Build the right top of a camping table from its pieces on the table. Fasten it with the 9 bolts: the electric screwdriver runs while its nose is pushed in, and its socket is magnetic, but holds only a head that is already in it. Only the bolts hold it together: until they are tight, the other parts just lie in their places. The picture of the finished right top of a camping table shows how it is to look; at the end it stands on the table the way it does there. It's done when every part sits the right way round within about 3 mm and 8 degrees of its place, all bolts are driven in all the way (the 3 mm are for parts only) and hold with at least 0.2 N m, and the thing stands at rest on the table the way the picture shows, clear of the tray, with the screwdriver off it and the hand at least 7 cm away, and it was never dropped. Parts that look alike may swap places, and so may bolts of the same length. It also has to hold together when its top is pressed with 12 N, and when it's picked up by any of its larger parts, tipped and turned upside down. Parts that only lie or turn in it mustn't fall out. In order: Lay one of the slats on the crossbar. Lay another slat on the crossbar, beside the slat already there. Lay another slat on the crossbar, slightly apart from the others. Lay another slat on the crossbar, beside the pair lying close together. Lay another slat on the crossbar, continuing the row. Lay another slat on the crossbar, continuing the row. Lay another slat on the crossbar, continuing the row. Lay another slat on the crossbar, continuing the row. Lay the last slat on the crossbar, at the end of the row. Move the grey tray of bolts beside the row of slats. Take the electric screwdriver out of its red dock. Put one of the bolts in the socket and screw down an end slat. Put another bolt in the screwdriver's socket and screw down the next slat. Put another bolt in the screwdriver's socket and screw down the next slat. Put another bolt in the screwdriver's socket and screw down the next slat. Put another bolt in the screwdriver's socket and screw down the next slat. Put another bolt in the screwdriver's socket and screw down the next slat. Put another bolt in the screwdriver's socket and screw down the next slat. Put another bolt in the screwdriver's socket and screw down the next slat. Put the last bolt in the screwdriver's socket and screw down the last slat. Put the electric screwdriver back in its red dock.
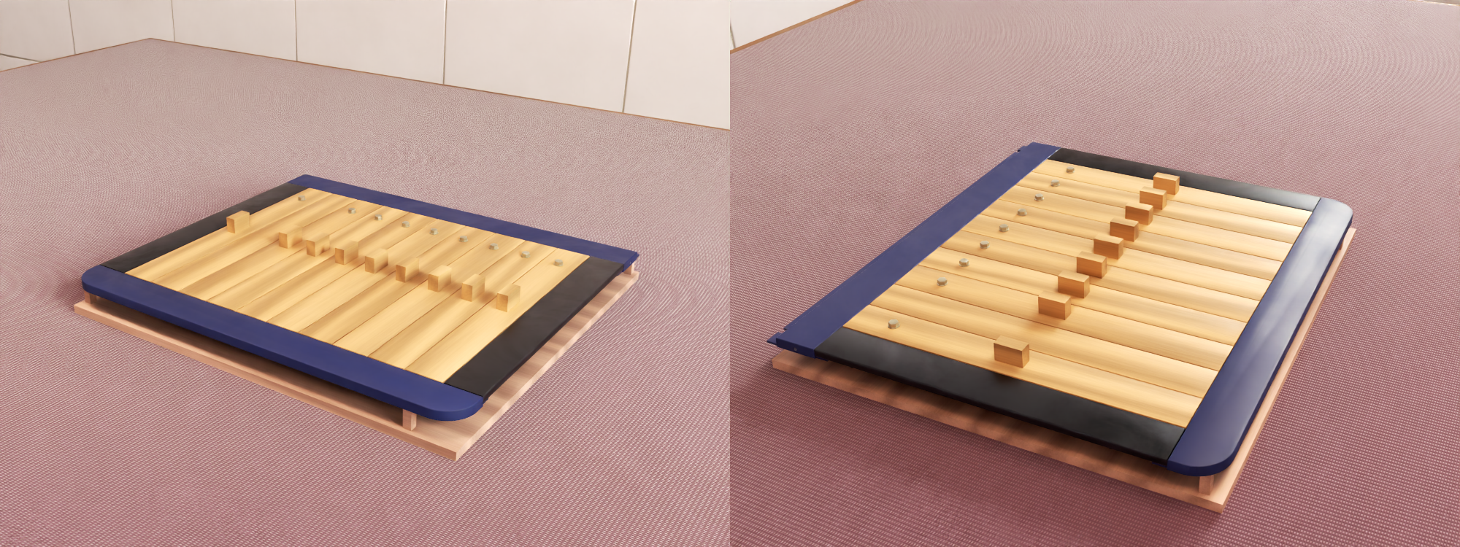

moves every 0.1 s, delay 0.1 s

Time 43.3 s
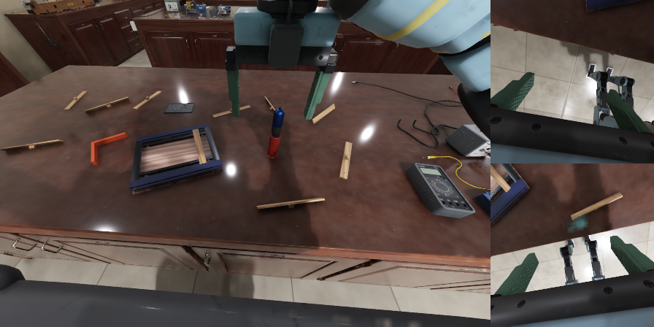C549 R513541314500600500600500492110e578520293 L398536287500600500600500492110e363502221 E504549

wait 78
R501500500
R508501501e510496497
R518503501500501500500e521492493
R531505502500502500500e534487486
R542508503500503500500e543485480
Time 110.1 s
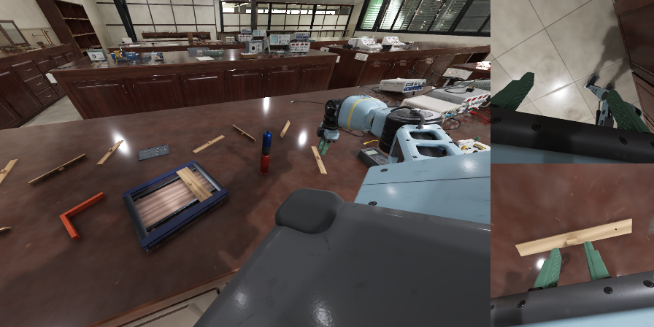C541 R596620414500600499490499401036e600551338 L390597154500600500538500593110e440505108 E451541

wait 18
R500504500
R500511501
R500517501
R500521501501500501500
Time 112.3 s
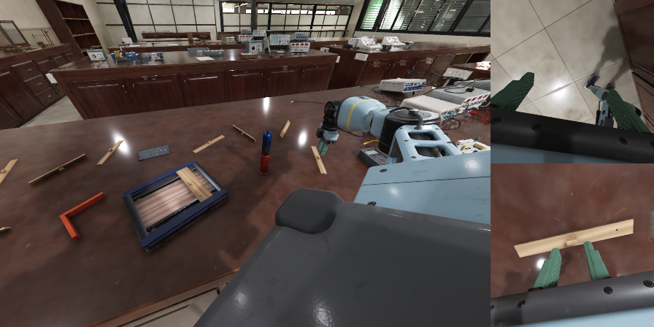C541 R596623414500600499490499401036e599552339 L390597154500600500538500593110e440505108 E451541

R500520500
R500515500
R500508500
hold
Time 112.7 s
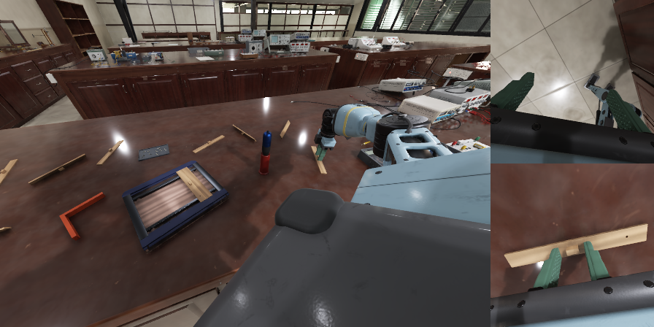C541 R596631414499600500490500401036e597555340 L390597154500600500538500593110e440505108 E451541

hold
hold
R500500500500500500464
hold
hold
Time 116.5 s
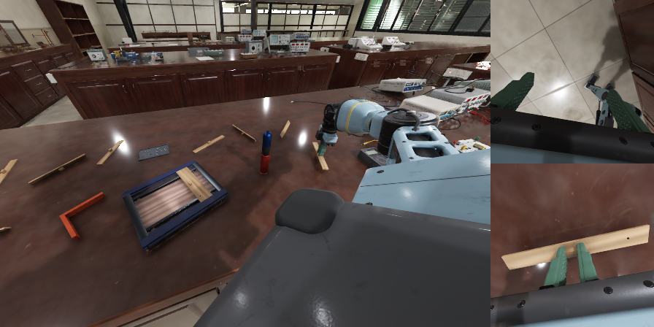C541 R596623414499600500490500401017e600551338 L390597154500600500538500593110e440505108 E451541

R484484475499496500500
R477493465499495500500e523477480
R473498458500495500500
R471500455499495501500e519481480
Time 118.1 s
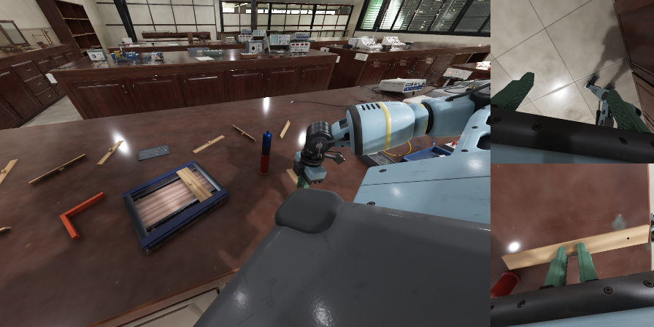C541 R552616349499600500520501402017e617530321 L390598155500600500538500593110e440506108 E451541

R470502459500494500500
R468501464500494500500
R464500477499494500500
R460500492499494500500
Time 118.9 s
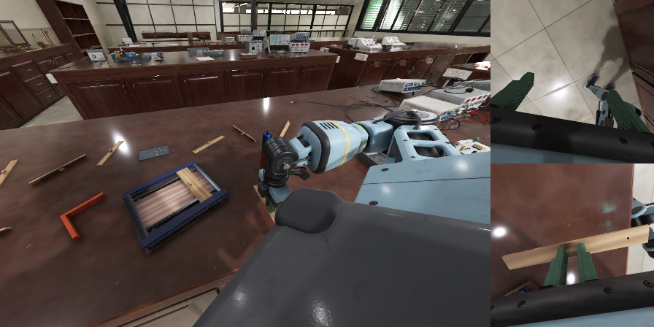C541 R520617332499600499536499407017e596553340 L390598155500600500538500593110e439506108 E451541

R451501518501494501500e453524516
R451500518500494501500
R451499518500494500500
R452500517501494500500
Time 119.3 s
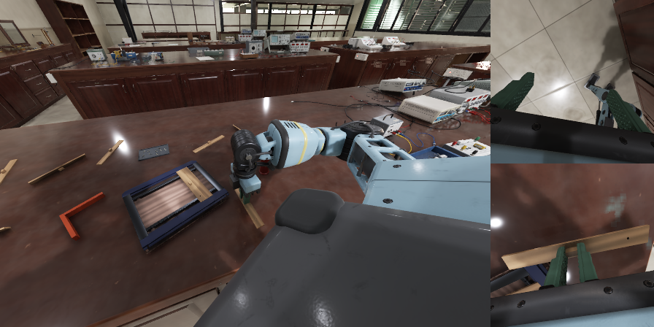C541 R499616340499600499544499410017e576564347 L390597154500600500538500593110e440505108 E451541

R453501517501494501500
R455501517500495501500
R454500517500495500500
R452500517501494500500
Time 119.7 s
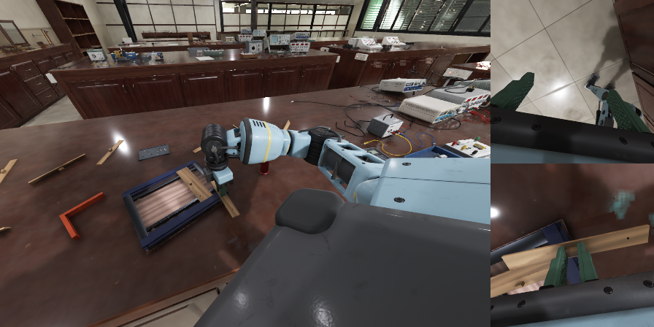C541 R478616348499600499552499415017e555569349 L390597154500600500538500593110e440505108 E451541

R451500518501494501500
R451501518501494501500
R452502518501494501500
R454502518501494501500
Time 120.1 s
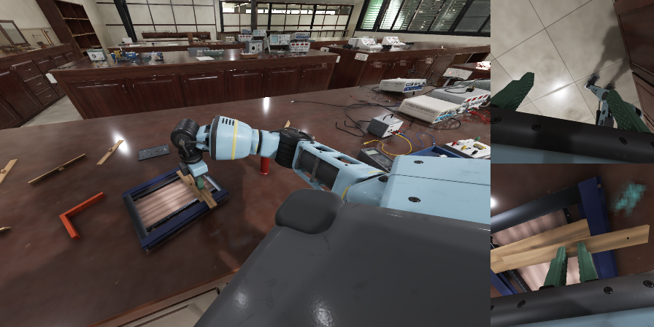C541 R457616356500600499559499420017e534568347 L390597154500600500538500593110e440505108 E451541

R464506515501496501500
R475510510501497501500
R487511506
R495510503
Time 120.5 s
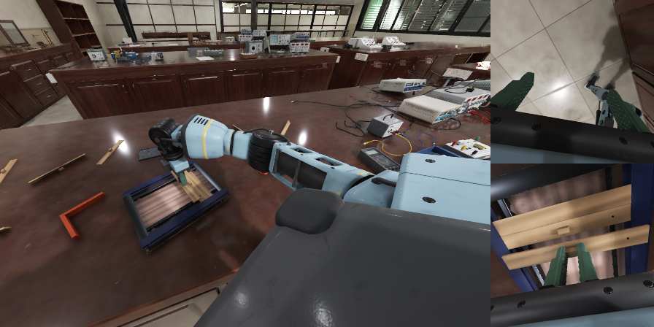C541 R441618362499600499565500424017e516566341 L390597154500600500538500593110e440505108 E451541

R500507502500500500500
hold
R500500500
hold
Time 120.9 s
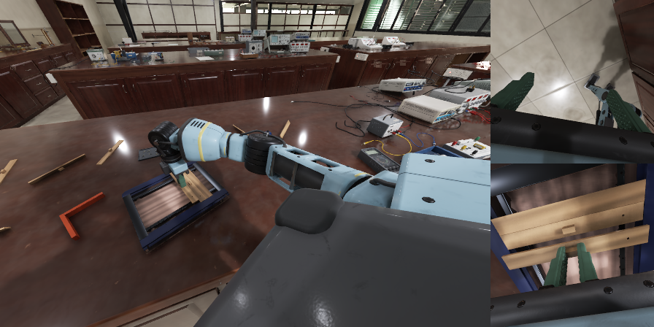C541 R440621362499600499565500424017e514567340 L390597154500600500538500593110e440505108 E451541

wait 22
R500501500
R499503500501500500500
R499505500501500501500
R500507499501500501500
R500507499501500501500
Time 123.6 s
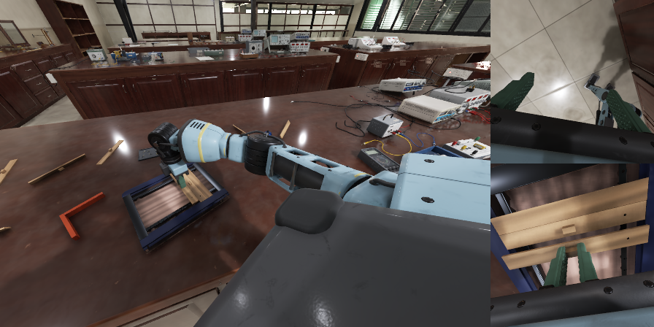C541 R440622362499600500565501424017e514567340 L390597154500600500538500593110e440505108 E451541

R500505499
R501503499
R502502499
R501502499499500499500
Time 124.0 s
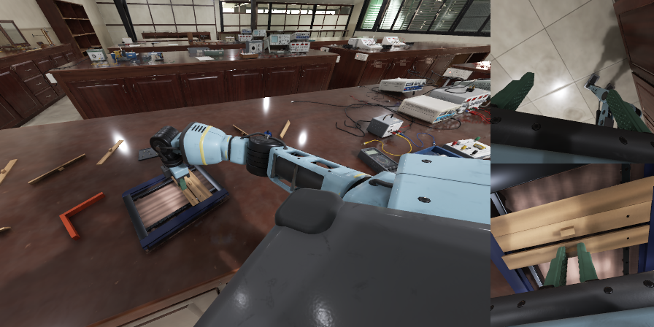C541 R440625362498600501565502424017e515569340 L390597154500600500538500593110e440505108 E451541

R501502500
R500502500499500499500
R500502500
R500501500
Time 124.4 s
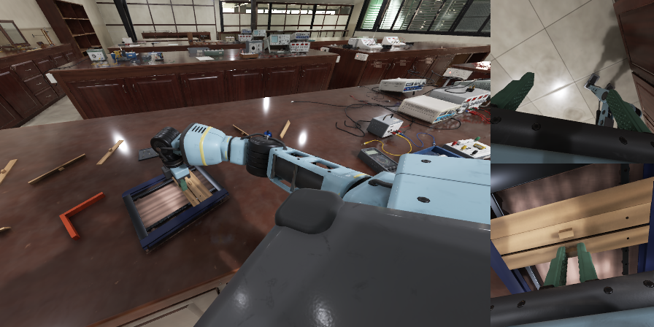C541 R440626362499600500565500424017e515569340 L390597154500600500538500593110e440505108 E451541

R500501501
R501501502
hold
R501501502
hold
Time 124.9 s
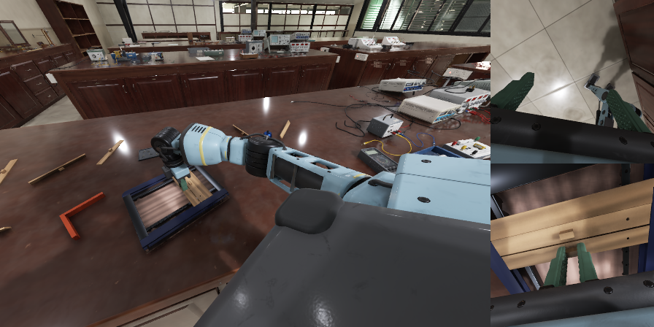C541 R440626362499600499565500424017e515569340 L390597154500600500538500593110e440505108 E451541

hold
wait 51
R500501500500500500515
R500501500500500500514
hold
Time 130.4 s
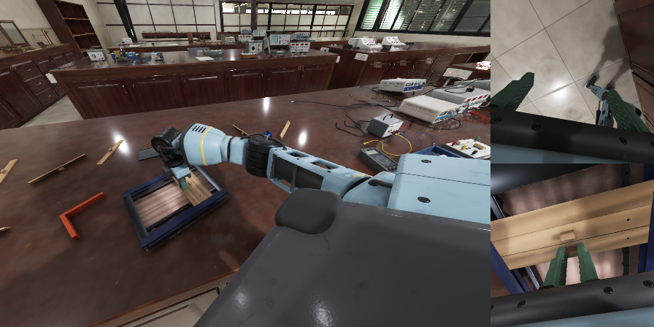C541 R441626362499600499565500424025e515569340 L390597154500600500538500593110e440505108 E451541

hold
R500500500
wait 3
R500498500
R500492500
R500486500
R500481500
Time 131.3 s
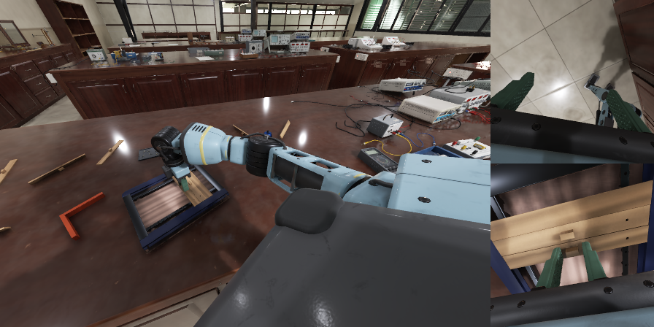C541 R441625362499600499565500424031e515568340 L390597154500600500538500593110e440505108 E451541

R500479500
R500483500
R500489500
R500495500
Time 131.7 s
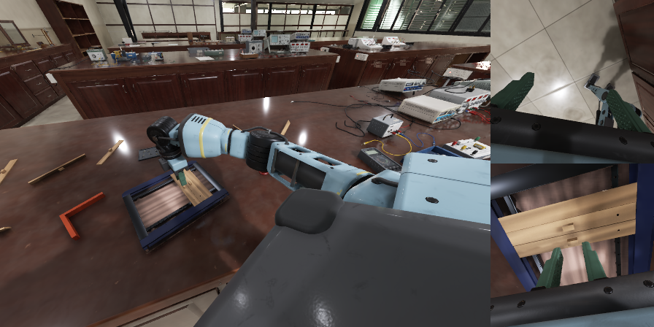C541 R441616362499600500565500424031e515565341 L390597154500600500538500593110e440505108 E451541

hold
hold
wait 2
B498498502
B494492508
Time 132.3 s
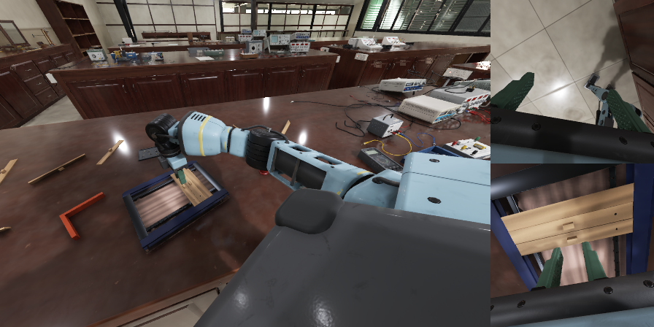C541 R441615362499600499565500424031e515564341 L390597154500600500538500593110e440505108 E451541

B489485516
B485478523
B481473528
B478469532
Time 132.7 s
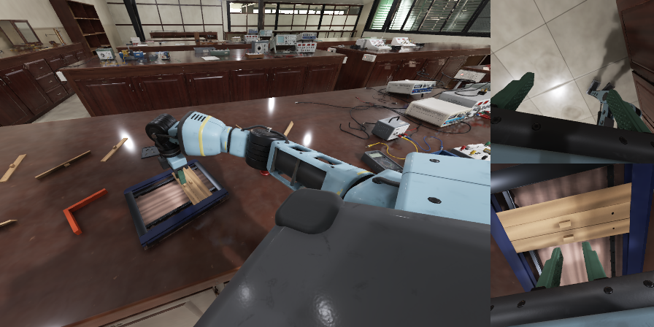C541 R441615362499600500565500424031e515564341 L390597154500600500538500593110e440505108 E451541

B476467535
B475466536
B476466536
B477468534
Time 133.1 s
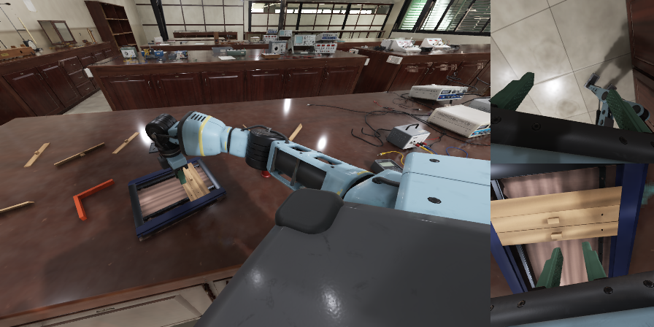C541 R441615362499600499565500424031e515564341 L390597154500600500538500593110e440505108 E451541

B480472530
B483476525
B487482519
B492489512
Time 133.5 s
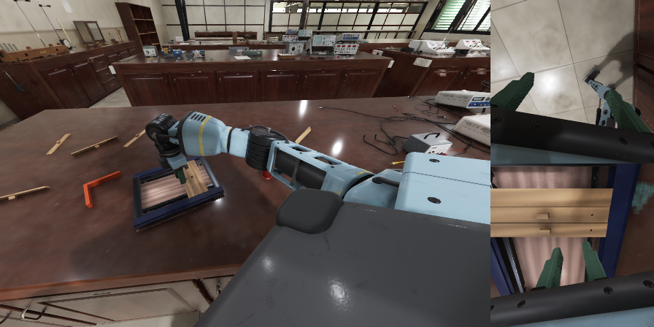C541 R440615362499600500565500424031e515564341 L390597154500600500538500593110e440505108 E451541

B496495506
B494496506
B487490515
B477481526
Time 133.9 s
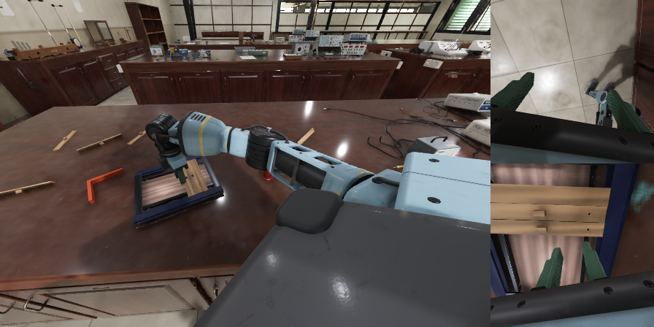C541 R441615362499600499565500424031e516564341 L391597154500600500538500593110e441505108 E451541

R504498500500500500500 B467473536
B461469542
R501499499 B459467545
B460467544
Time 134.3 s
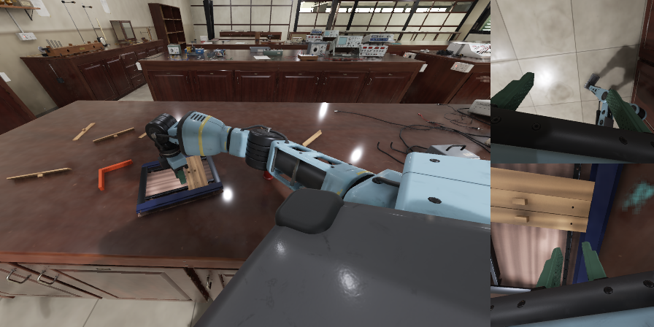C541 R441615362500600499565500424031e515564341 L390597154500600500538500593110e440505108 E451541

B463469542
B468473536
B475480527
B484488517
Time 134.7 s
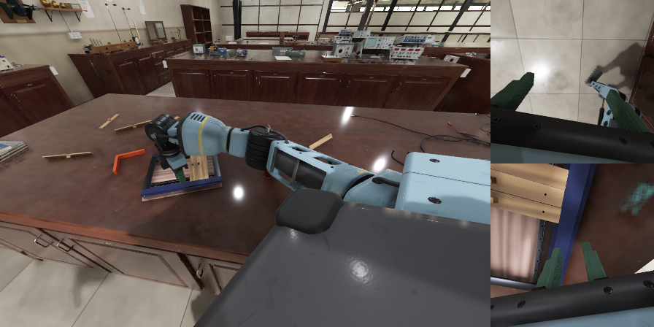C541 R440615362499600500565500424031e514564341 L390597154500600500538500593110e439505108 E451541

hold
hold
hold
hold
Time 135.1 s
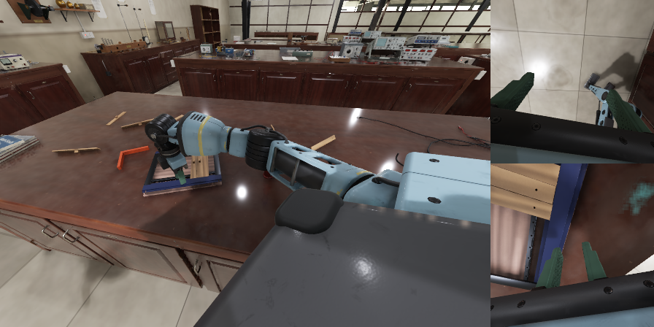C541 R441615362500600500565500424031e515564341 L390597154500600500538500593110e440505108 E451541

hold
hold
hold
hold
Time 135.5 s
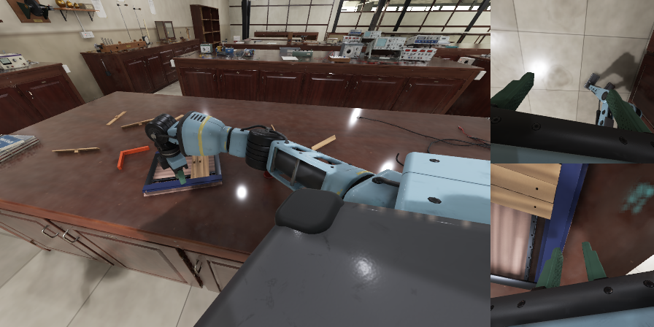C541 R441615362500600499565500424031e515564341 L390597154500600500538500593110e440505108 E451541

hold
hold
hold
hold
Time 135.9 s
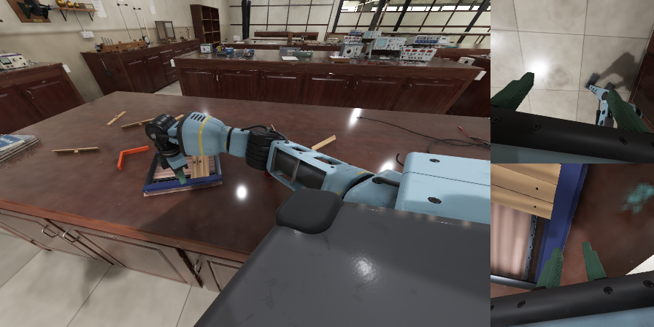C541 R441615362500600499565500424031e515564341 L390597154500600500538500593110e440505108 E451541

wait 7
R504499503501502500500
R510497509502505500500
R519494518504511501500
R529492526506517502495
R536490533508520503500
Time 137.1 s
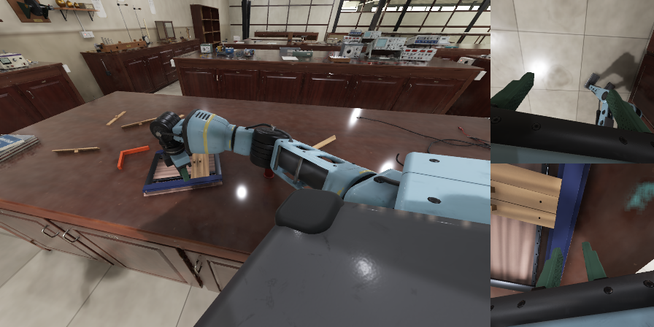C541 R445614366499600503559503419031e520564344 L390597154500600500538500593110e440505108 E451541

R539489535508521503500
R538489534508521504500
R536490533507520504500
R536490533507520505500
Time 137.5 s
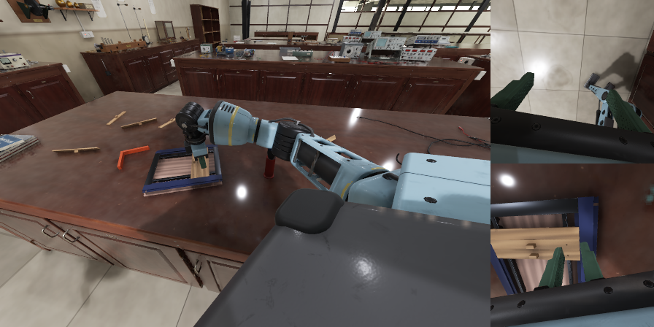C541 R461609381497599516530516406026e536563349 L390597154500600500538500593110e440505108 E451541

R538489534508521505500
R539488534508521506500
R539488534508520507500
R540488534508520508500
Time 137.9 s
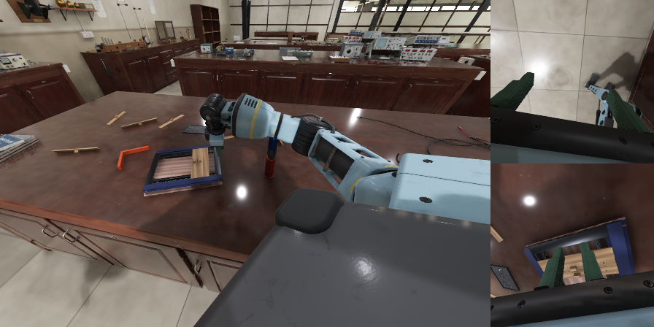C541 R478604395496596528498528404026e551561351 L390597154500600500538500593110e440505108 E451541

R539488534507520509500
R539489534507520509500
R539488536508520510500
R538488535508520511500
